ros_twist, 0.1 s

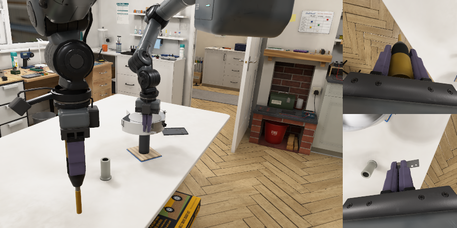R 218 -273 208, 1 0 -100, -98 20 -1, 7. L 380 290 363, -1 0 -100, 27 -96 0, 36. Base. Camera 264 802 652, -12 -94 -33, -99 11 6

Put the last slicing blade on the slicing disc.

right_twist: {linear: {x: -0.003, y: -0.153, z: 0.095}, angular: {x: -0.04, y: 0.01, z: -1.08}}
right_gripper: {position: 0.000}
left_twist: {linear: {x: 0.000, y: 0.000, z: 0.000}, angular: {x: 0.00, y: 0.00, z: 0.00}}
left_gripper: {position: 0.027}
cmd_vel: {linear: {x: 0.000, y: 0.000}, angular: {z: 0.00}}
